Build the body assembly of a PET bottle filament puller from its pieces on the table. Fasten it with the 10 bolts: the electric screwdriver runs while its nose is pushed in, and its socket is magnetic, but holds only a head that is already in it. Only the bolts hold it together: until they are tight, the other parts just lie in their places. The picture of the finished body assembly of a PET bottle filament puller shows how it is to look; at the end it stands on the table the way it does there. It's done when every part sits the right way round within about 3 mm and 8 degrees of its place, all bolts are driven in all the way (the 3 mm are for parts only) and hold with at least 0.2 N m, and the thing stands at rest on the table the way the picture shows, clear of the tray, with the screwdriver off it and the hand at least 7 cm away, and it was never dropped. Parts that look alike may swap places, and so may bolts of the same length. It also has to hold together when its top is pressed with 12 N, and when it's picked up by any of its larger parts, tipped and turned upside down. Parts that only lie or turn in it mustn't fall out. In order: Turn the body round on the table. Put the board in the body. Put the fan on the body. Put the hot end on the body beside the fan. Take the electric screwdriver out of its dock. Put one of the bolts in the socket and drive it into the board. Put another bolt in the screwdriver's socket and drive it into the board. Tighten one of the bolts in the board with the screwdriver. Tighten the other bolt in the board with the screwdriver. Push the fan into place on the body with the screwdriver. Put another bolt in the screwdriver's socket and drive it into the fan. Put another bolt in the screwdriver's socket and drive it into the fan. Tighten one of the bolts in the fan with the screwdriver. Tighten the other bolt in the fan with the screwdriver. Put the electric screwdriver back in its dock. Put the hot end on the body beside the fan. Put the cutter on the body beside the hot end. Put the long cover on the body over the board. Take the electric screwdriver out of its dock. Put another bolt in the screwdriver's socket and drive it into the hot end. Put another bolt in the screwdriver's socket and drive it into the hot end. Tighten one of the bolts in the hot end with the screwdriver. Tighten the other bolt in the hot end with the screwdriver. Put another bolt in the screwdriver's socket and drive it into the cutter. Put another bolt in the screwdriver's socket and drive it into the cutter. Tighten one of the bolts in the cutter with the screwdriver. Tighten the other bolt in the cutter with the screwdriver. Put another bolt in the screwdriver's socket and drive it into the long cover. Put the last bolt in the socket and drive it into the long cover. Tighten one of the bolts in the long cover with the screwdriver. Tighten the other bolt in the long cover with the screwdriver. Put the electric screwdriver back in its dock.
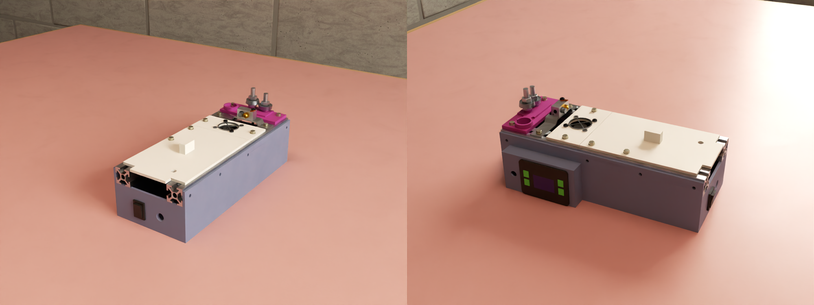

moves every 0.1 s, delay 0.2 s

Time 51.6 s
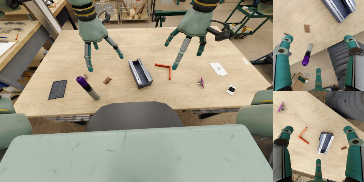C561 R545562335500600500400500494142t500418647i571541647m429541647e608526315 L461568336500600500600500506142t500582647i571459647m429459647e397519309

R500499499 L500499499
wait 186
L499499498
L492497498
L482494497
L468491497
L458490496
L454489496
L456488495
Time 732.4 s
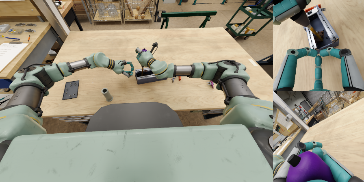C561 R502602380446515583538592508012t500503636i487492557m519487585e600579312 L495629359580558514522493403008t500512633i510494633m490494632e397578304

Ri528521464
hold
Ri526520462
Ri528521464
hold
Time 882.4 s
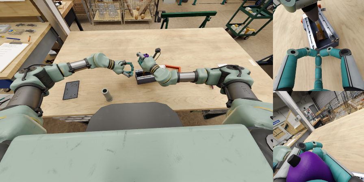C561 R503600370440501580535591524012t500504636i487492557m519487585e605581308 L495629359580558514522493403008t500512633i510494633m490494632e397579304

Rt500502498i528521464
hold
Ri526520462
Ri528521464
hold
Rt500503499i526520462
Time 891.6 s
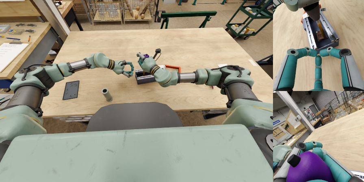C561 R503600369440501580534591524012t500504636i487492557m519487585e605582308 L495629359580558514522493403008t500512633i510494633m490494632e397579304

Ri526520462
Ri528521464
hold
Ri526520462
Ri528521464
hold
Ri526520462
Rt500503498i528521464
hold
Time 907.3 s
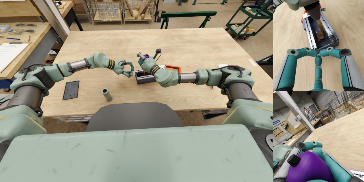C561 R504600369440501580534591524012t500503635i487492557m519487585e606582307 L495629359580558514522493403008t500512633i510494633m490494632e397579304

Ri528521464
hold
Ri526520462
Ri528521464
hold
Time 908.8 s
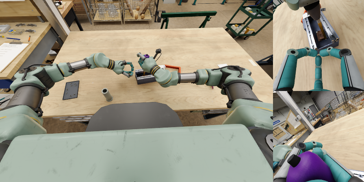C561 R504600369440501580534591524012t500503636i487492557m519487585e606582307 L495629359580558514522493403008t500512633i510494633m490494632e397579304

Ri528521464
hold
Ri526520462
Ri528521464
hold
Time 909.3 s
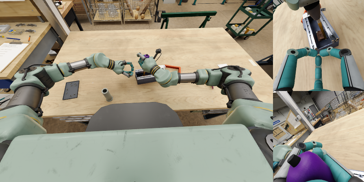C561 R504600369440501580534591524012t500503636i487492557m519487585e606582307 L495629359580558514522493403008t500512633i510494633m490494632e397579304

Ri526520462
Ri528521464
hold
Ri526520462
Ri528521464
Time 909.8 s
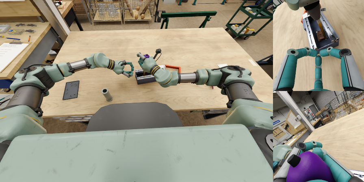C561 R504600369440501580534591524012t500503636i487492557m519487585e606582307 L495629359580558514522493403008t500512633i510494633m490494632e397579304

Rt500502499
Ri526520462
Ri528521464
hold
Ri526520462
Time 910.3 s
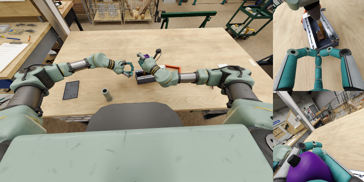C561 R504600369440501580534591524012t500503636i487492557m519487585e606582307 L495629359580558514522493403008t500512633i510494633m490494632e397579304

Ri528521464
hold
Ri526520462
Ri528521464
hold
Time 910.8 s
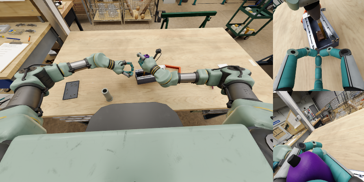C561 R504600369440501580534591524012t500503636i487492557m519487585e606582307 L495629359580558514522493403008t500512633i510494633m490494632e397579304

Ri526520462
Ri528521464
hold
Ri526520462
Ri528521464
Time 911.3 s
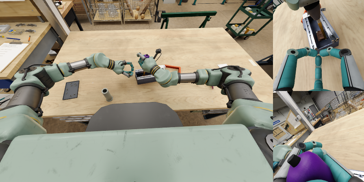C561 R504600369440501580534591524012t500503636i487492557m519487585e606582307 L495629359580558514522493403008t500512633i510494633m490494632e397579304

hold
Ri526520462
Ri528521464
hold
Ri526520462
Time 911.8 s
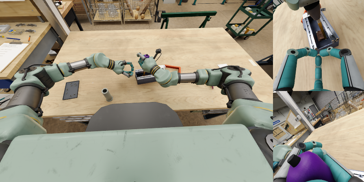C561 R504600369440501580534591524012t500503636i487492557m519487585e606582307 L495630359580558514522493403008t500512633i510494633m490494632e397579304

Ri528521464
Rt500503498
Ri526520462
Ri528521464
hold
Ri526520462
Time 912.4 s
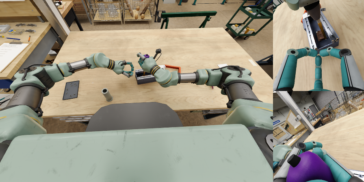C561 R504600369440501580534591524012t500503635i487492557m519487585e606582307 L495629359580558514522493403008t500512633i510494633m490494632e397579304

Ri528521464
hold
Ri526520462
Ri528521464
hold
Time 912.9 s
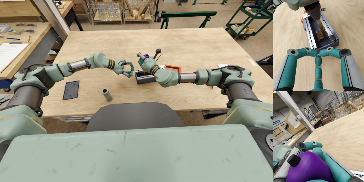C561 R504600369440501580534591524012t500503635i487492557m519487585e606582307 L495629359580558514522493403008t500512633i510494633m490494632e397579304

Ri526520462
R499498498500498500500i528521464
R497498497500495500500
R497498496500492499500i526520462
R497498496499491499500i528521464
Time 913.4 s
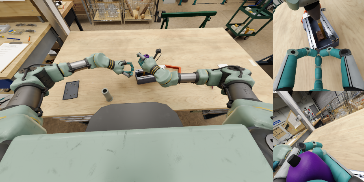C561 R503600369439501579534591525012t500503635i487492557m519487585e606582307 L495629359580558514522493403008t500512633i510494633m490494632e397579304

R497498496500491500500
R497498495500492500500i526520462
R497498495500492500500i528521464
R497498495500492499500
R498498497499494499500i526520462
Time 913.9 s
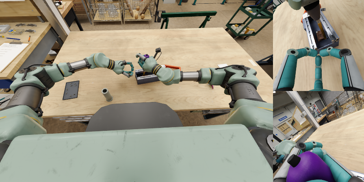C561 R502600367429500571530591530012t500503635i487492557m519487585e608580306 L495630359580558514522493403008t500512633i510494633m490494632e397579304

R499498498i528521464
Re499497502
Ri526520462
Ri528521464
hold
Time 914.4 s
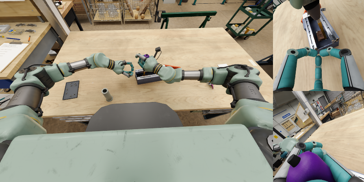C561 R501600366425501566529591531012t500503635i487492557m519487585e609579306 L495630359580558514522493403008t500512633i510494633m490494632e397579304

Ri526520462
Ri528521464
hold
Ri526520462
Ri528521464
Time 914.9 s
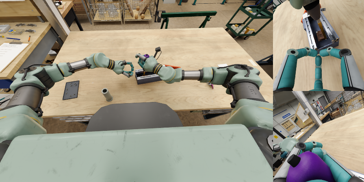C561 R501600366425501566529591531012t500503635i487492557m519487585e609579306 L495629359580558514522493403008t500512633i510494633m490494632e397579304

hold
Ri526520462
Ri528521464
hold
Ri526520462
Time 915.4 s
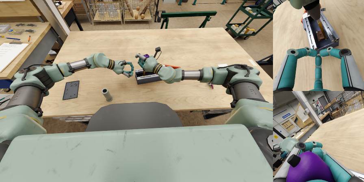C561 R501600366425501566529591531012t500503635i487492557m519487585e609579306 L495629359580558514522493403008t500512633i510494633m490494632e397579304

Ri528521464
hold
Ri526520462
Ri528521464
hold
